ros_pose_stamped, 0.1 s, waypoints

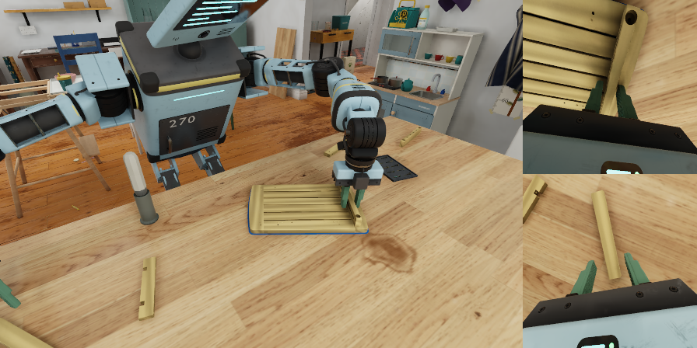R 556 -559 60, 33 22 -92, 56 -83 0, 51. L 670 198 31, -1 1 -100, 56 83 0, 25. Base. Camera 1020 -321 506, -70 46 -55, 56 83 -1
right_pose: {position: {x: 0.5562, y: -0.5595, z: 0.0596}, orientation: {x: -0.936, y: -0.290, z: -0.193, w: 0.059}}
right_gripper: {position: 0.0511}
left_pose: {position: {x: 0.6700, y: 0.1983, z: 0.0311}, orientation: {x: -0.293, y: -0.956, z: -0.004, w: 0.005}}
left_gripper: {position: 0.0251}
base: {forward: 0.0000, left: 0.0000, turn_left: 0.000}

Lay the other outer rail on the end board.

right_pose: {position: {x: 0.5562, y: -0.5595, z: 0.0538}, orientation: {x: -0.934, y: -0.295, z: -0.194, w: 0.061}}
left_pose: {position: {x: 0.6700, y: 0.1983, z: 0.0508}, orientation: {x: -0.293, y: -0.956, z: -0.005, w: 0.006}}
base: {forward: 0.0001, left: -0.0003, turn_left: 0.000}
